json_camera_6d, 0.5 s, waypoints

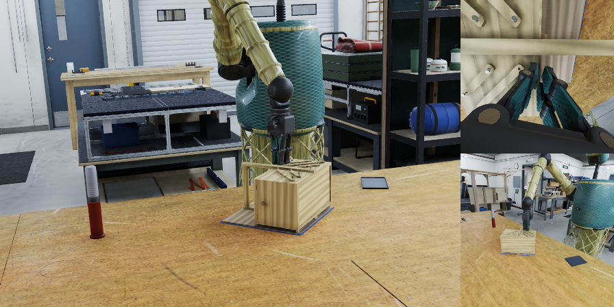R 170 18 1874, 3 98 22, -68 -14 72, 11. Base. Camera 626, -5 -97 -22
{"arm": {"position": [0.170, 0.018, 1.874], "rotation": [-0.734, 0.170, -0.658, -0.679, -0.136, 0.722], "gripper": 0.011}, "base": [0.000, 0.000, 0.000]}

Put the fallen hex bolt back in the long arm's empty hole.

{"arm": {"position": [0.170, 0.021, 1.874], "rotation": [-0.734, 0.169, -0.658, -0.679, -0.135, 0.722], "gripper": 0.011}, "base": [0.000, 0.000, 0.000]}
